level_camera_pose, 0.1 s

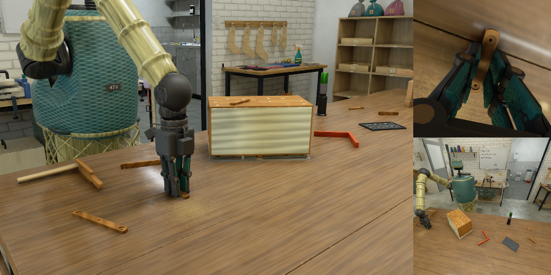R -77 366 815, 0 100 0, 74 0 67, 15. Base. Camera 387, 0 29 96, 100 1 0
R481592454500600500574500567015 B500500500

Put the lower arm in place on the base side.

R481588454500600500574500567000
